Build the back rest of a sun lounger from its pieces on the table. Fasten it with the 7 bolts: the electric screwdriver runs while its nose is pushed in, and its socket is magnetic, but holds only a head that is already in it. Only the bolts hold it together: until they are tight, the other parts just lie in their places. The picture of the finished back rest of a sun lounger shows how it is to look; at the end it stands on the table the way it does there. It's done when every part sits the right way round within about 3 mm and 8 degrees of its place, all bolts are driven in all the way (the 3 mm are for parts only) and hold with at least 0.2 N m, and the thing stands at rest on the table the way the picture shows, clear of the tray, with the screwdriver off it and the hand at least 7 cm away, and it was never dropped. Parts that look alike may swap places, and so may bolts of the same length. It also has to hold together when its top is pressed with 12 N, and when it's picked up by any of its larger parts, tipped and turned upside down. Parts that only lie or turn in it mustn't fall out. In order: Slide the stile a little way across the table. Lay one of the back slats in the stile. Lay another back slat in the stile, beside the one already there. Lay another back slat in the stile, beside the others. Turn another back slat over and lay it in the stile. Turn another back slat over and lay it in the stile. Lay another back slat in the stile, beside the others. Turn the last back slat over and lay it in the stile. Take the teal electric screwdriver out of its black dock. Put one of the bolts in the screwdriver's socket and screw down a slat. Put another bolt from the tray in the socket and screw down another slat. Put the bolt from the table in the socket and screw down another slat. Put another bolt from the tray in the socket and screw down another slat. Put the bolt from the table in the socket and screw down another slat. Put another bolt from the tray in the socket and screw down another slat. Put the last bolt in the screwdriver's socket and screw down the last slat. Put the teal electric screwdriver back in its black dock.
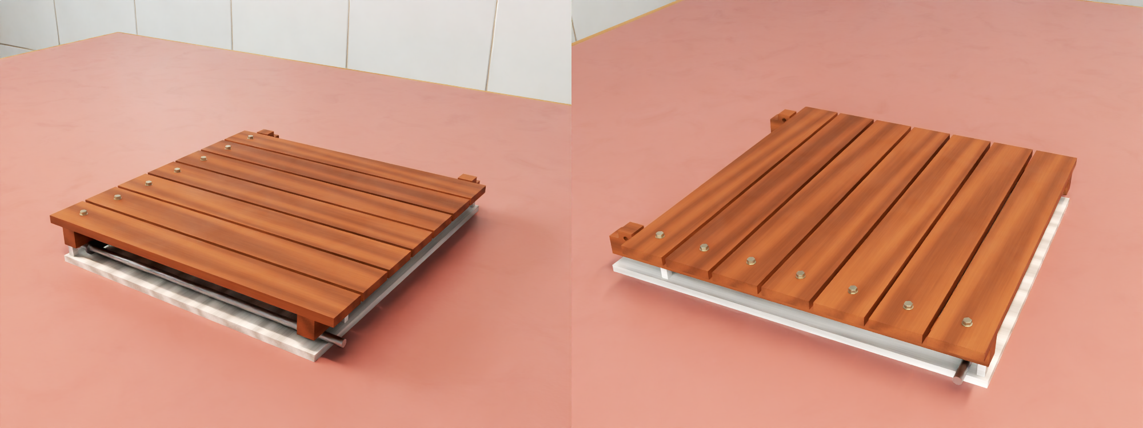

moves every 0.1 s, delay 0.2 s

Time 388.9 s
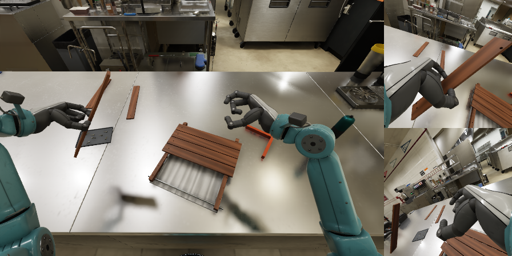C548 R520578334403523510508490599030t516516607i516578608m506544574e585609248 L428588336580557520537481409020t516477607i517430608m506455563e415606255 E500548

R476505491496495512500e488505493 L547501496506506489500e505508479
R483503494497497509500e497502496 L548500496506506489500e503506480
R490502497498498506500 L549500496506507488500e503505482
L548500496506507488500e505504485
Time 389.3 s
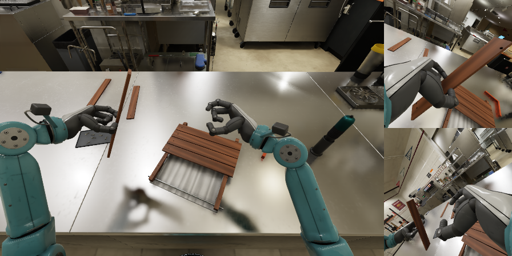C548 R508579330400503501501498600030t516516607i516578608m506544574e576613244 L449588334589542517525484405020t516477607i517430608m506455563e422611248 E500548

L547500497506506488500e506504488
L548500497506506488500e505503491
R500500500 L550500496506506488500e500501494
L551501495507506488500e502501496
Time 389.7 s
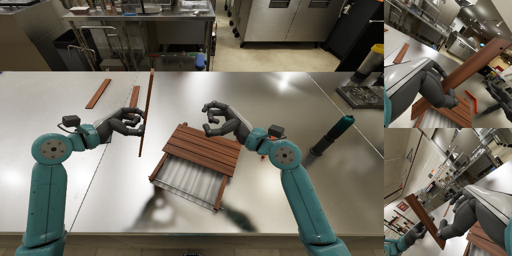C548 R507580329400499500500500600030t516516607i516578608m506544574e576613243 L468587333596526511515488402020t516477607i517430608m506455563e424613242 E500548

L548502495506506489500e504501499
L541501496505505490500e504500503
L532500498504504492500e500499506
L522501499503503495500
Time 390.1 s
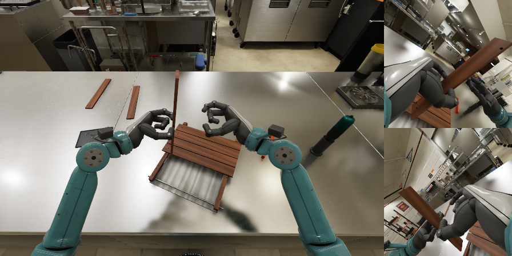C548 R507580329400500500500500600030t516516607i516578608m506544574e576613243 L489587330600509504504495400020t516477607i517430608m506455563e425613240 E500548

L514501500502502497500
hold
hold
hold
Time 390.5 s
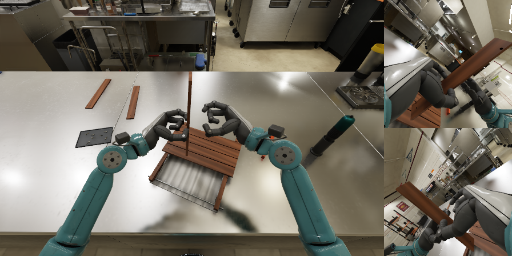C548 R507580329400500500500500600030t516516607i516578608m506544574e576613243 L500587330600500499499500400020t516477607i517430608m506455563e426613242 E500548

hold
hold
hold
hold
hold
hold
hold
hold
hold
hold
hold
hold
Lt501491497
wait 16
R499500500
R495501500499500501500
R489501501499500502500e495501501
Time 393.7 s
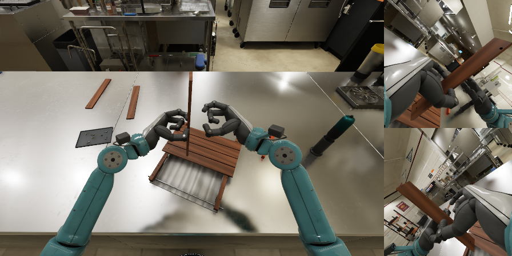C548 R507580329400500500500500600030t516516607i516578608m506544574e576613243 L500587330600500499499500400020t516477607i517430608m506455563e426613242 E500548

R484501501500500502500e497500504
R481501501500500502500e499499505
R484501501500500502500e500499505
R489500501e501499504
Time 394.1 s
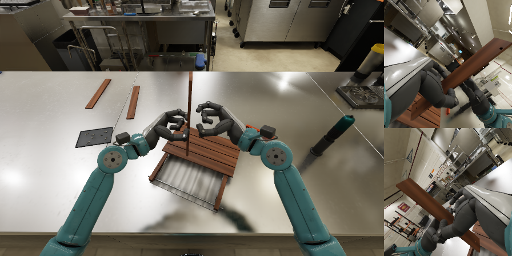C548 R502580330400497500500500600030t516516607i516578608m506544574e575613244 L500587330600500499499500400020t516477607i517430608m506455563e426613242 E500548

R493501500e502499504
R495500500e503499503
R497500500
hold
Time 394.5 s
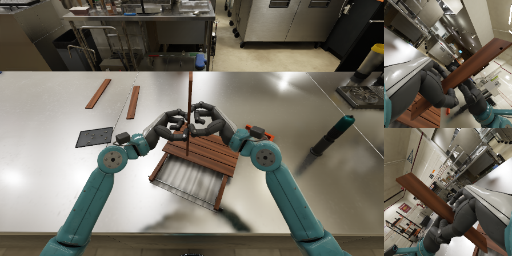C548 R497580330400496500500500600030t516516607i516578608m506544574e575612246 L500587330600500499499500400020t517477607i517430608m506455563e426613242 E500548

hold
R500500500t500502500i500498500
Rt500505500i500496500
Ri501495500
Rt501505500i501495500
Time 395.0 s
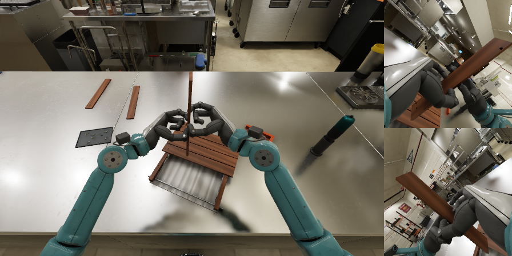C548 R496580330400496500500500600029t516516607i516578608m506544574e575612246 L500587330600500499499500400020t517477607i517430608m506455563e426613242 E500548

Ri501495500
Rt500498500i500495500
Ri500499499
Rt500502498i500497498m500500499
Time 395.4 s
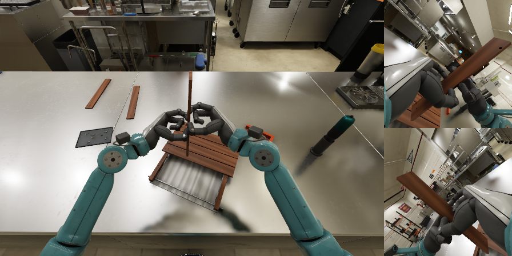C548 R496580330400496500500500600021t516521607i517571608m506544574e575612246 L500587330600500499499500400020t517477607i517430608m506455563e426613242 E500548

Rt501507498i501493497m500500497
Rt501510498i502491497
Rm500500497
Rt501510498i502489497m500500497
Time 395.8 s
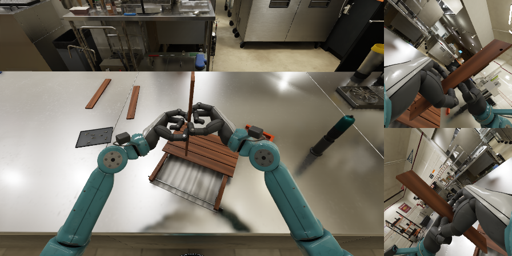C548 R496580330400496500500500600020t516521606i517570607m506544572e575612246 L500587330600500499499500400020t517477607i517430608m506455563e426613242 E500548

Rt501510497m500500497
Ri501489496m500500497
Rm500500497
Rm500500497
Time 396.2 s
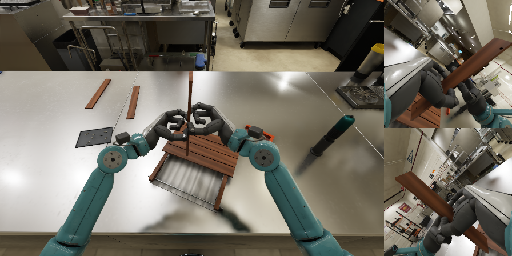C548 R496580330400496500500500600020t517522607i518569608m506544569e575612246 L500587330600500499499500400020t517477607i517430608m506455563e426613242 E500548

Rm500500497
Rm500500497
Rm500501498
hold
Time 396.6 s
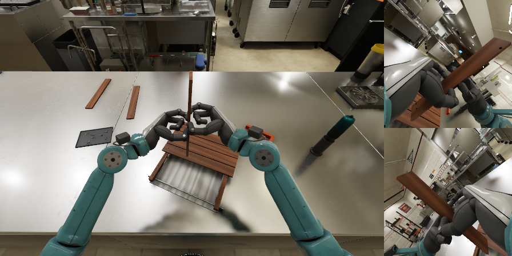C548 R496580330400496500500500600020t517522607i517570608m506544565e575612246 L500587330600500499499500400020t517477607i517430608m506455563e426613242 E500548

Rm500501499
hold
hold
hold
hold
hold
hold
Rt500510497
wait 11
Lt500493498i501507498
Lt500498499i500502499
Lt500501500i500499500
Lt500502500
Lt500503500i500498500
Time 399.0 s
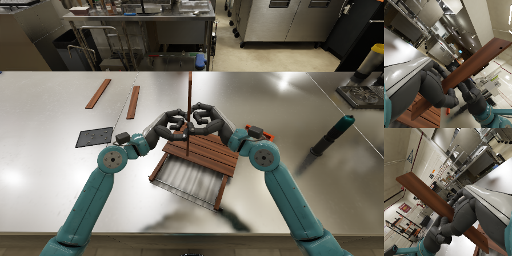C548 R496580330400496500500500600020t516522607i517570608m506545563e575612246 L500587330600500499499500400020t517477607i517430608m506455563e426613242 E500548

Lt500503500i500498500
Lt499506501i499493500m500501502
Lt499504500m500501506
hold
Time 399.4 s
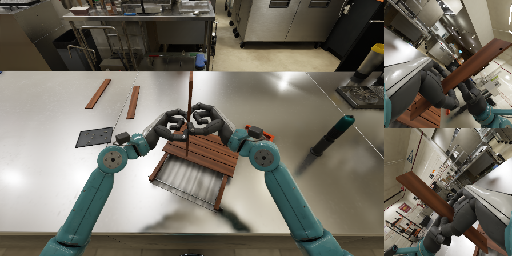C548 R496580330400496500500500600020t516522607i517569608m506545563e575612246 L500587330600500499499500400025t517481607i517427608m506455563e426613242 E500548

Li500499500m500500506
Lm500500506
hold
Lm500500503
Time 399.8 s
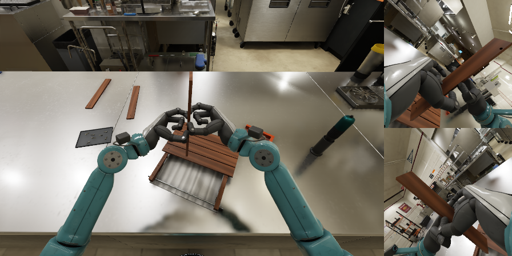C548 R496580330400496500500500600020t516522607i517569608m506545563e575612246 L500587330600500499499500400030t516484607i516422608m506456569e426613242 E500548

L499500500
L497500500
L492500500
L486500500
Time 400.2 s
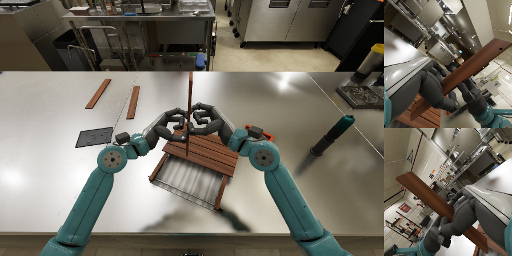C548 R496580330400496500500500600020t516522607i517569608m506545563e575612246 L500587330600500499499500400030t516484607i516422608m506456574e426613242 E500548

L477499501501499501500
R500501500501499500500 L471498502502498504500
R500502500503497499500 L468495505503497507500
R501505500506494498500 L467493507504497510500
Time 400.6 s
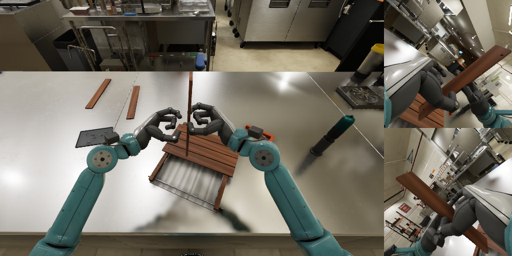C548 R496580330400496500500500600020t516522607i517569608m506545563e575612246 L492586330600501500500501400030t516484607i516422608m506456574e422612242 E500548

R502508500509491497500 L467492510505495514500
R502510501511489497500 L467491511506494516500
R502510501512488497500 L468490510506494517500
R502510500513488496500 L469491510506494517500
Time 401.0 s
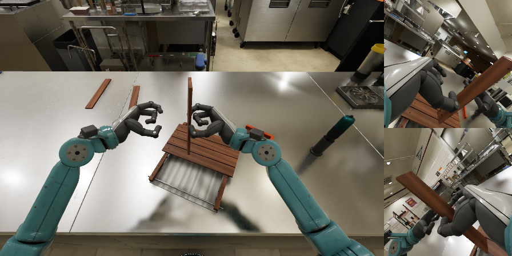C548 R497583329401500489489490599020t516522607i517569608m506545563e581610250 L478584333598518507506507400030t516484607i516422608m506456574e412609243 E500548

R502509500513488496500 L468491511506494517500
R502509500513487496500 L468491511506494517500
R502509500513487497500 L468491511506494517500
R501509500513487496500 L469492510506493517500
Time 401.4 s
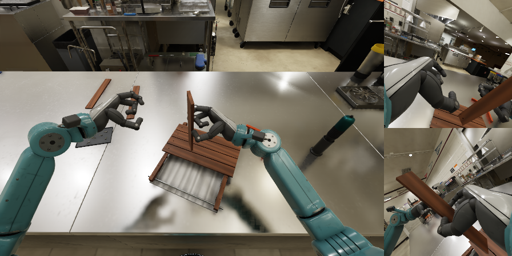C548 R498587329404507475474475593020t516522607i517569608m506545563e581608256 L466582338591538517511517402030t516484607i516422608m506456574e402603246 E500548

R501510500514487496500i502488495 L470492510507493517500
R502510500514487496500 L470492510507494517500
R501510500513487496500 L469492510506494517500
R500510499513487495500 L468493510506494517500
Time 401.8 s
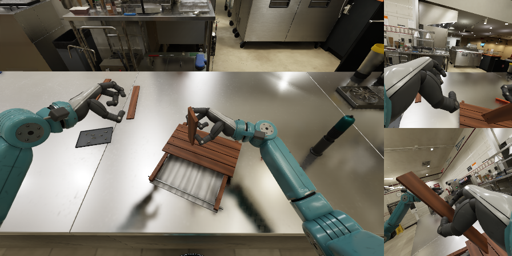C548 R499592328411518459455460580020t516522607i517569608m506545563e577605264 L452579343577557529514529405030t516484607i516422608m506456574e394597248 E500548

R500510499513487495500 L469493511506494517500
R501510499514486496500 L470493511506494517500
R501510500514486496500 L470493511506493517500
R501510500513487496500 L469493511507493517500
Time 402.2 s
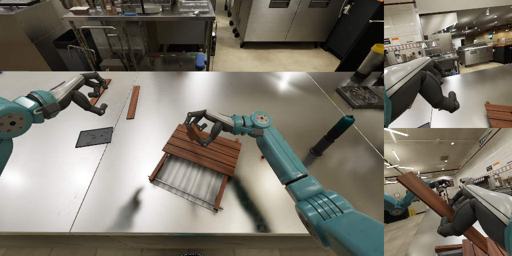C548 R500597327423534446437448558020t516522607i517569608m506545563e574600273 L436576348555572542513543411030t516484607i516422608m506456574e388591249 E500548

R501509499513488496500 L469493511507494517500
R500509498513488496500 L469493511506494517500
R500510498513487495500 L469493510506494517500
R501510499513487495500 L470493510506494517500
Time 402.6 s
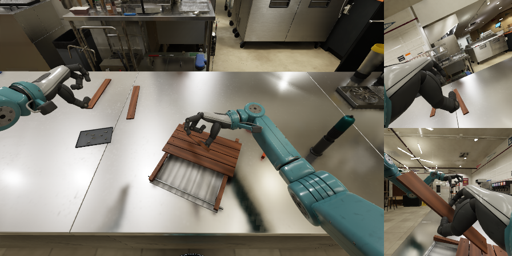C548 R500601327434547441427443537020t516522607i517569608m506545563e571594281 L424574353535578552510553416030t516484607i516422608m506456574e384586249 E500548

R500510499513487496500 L473494509506494515500
R500510498513487496500 L478496508505495513500
R500509498514487496500 L485497505503496509500
R500509497514487496500 L491498503502498506500
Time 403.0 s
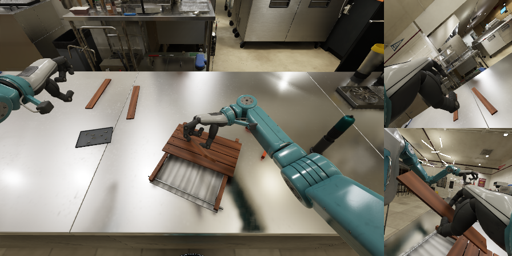C548 R501607326450564441418443508020t516522607i517569608m506545563e566587288 L409571358508578562502562422030t516484607i516422608m506456574e381582249 E500548

R500510497513487496500 L496499501501499503500
R500510497513487495500e493485509
R501509498513487495500
R501509497513488496500
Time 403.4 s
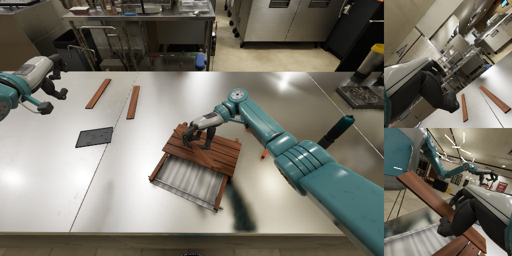C548 R502612325465577447416449481020t516522607i517569608m506545563e561581293 L405570359501577564499564423030t516484607i516422608m506456574e380581249 E500548

R500509497513488496500
R500510497513487496500
R500510497513486496500e499493504
R501510497513487496500
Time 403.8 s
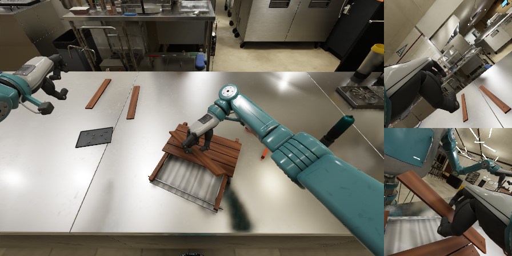C548 R503616324479588458419460457020t516522607i517569608m506545563e559577295 L406570359501577564500564423030t516484607i516422608m506456574e381581249 E500548

R501510498514487496500
R501511497514487497500e502497501 L500500500
R500511496513487496500
R501510496513487496500
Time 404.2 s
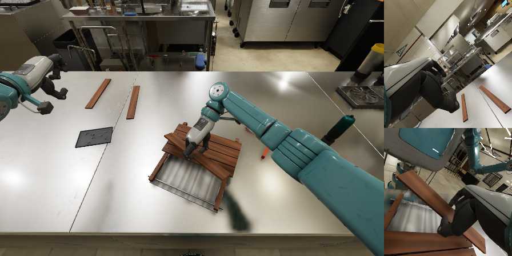C548 R503621324492596473428476435020t516522607i517569608m506545563e559575296 L406570359501577564500564423030t516484607i516422608m506456574e380581249 E500548

R500510496513487496500
R501511496513487496500
R501511496513487497500
R501510496512488497500
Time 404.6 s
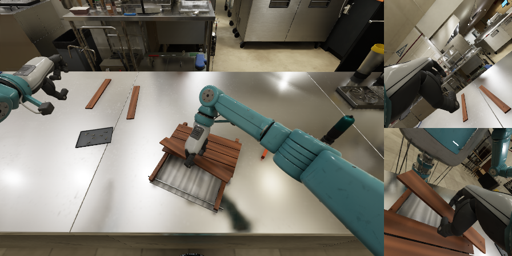C548 R504626323501600492442494419020t516522607i517569608m506545563e560575296 L406570359501577564500564423030t516484607i516422608m506456574e381582249 E500548

R501509496511489497500
R500508496510491497500
R501506497507493498500
R501504499504496499500
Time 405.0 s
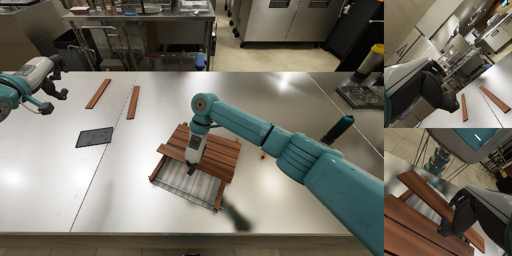C548 R505630322505599510457511411020t516522607i517569608m506545563e562577295 L406570359501577564500564423030t516484607i516422608m506456574e381582249 E500548

hold
R500500500
R500499500500500500500
hold
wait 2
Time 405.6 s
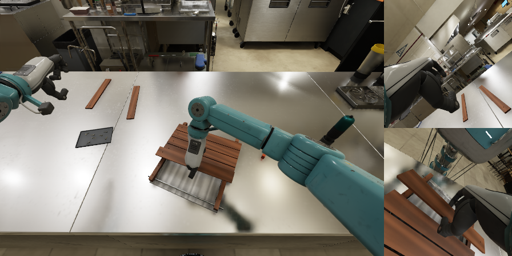C548 R505632322506599516462517409020t516522607i517569608m506545563e563577295 L406570359501577564500564423030t516484607i516422608m506456574e381582249 E500548

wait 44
Rt500510497
hold
hold
hold
hold
hold
hold
hold
hold
hold
R500502500501500500500
R500506500502499501500
R501511500502499503500
R501514500503499504500
